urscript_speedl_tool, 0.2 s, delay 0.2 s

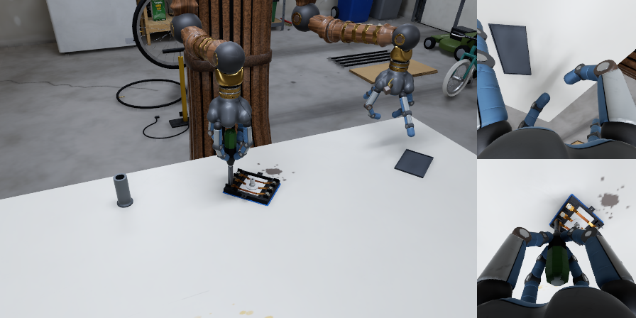R -20 606 944, 0 100 -4, 83 -3 -55, 26, tips 0 -23 177, 24 0 177, 0 24 178, -22 0 178. L 530 618 1197, 0 100 0, -98 0 -22, 46, tips 0 33 163, 146 0 158, 0 -33 163, -146 0 157. Base. Camera 745, 0 56 83, 100 -1 0

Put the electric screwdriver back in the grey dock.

speedl(in_tool([0.000, -0.001, -0.028, 0.00, 0.00, 0.00]), a=5) # right
rq_move(240) # right
set_thumb([0.000, 0.000, 0.000]) # right
set_index([0.000, 0.000, 0.000]) # right
set_middle([0.005, 0.000, 0.000]) # right
set_ring([0.000, 0.000, 0.000]) # right
speedl(in_tool([0.000, 0.000, 0.000, 0.00, 0.00, 0.00]), a=5) # left
rq_move(194) # left
set_thumb([0.000, 0.000, 0.000]) # left
set_index([0.000, 0.000, 0.000]) # left
set_middle([0.000, 0.000, 0.000]) # left
set_ring([0.000, 0.000, 0.000]) # left
set_base([0.000, 0.000, 0.00])
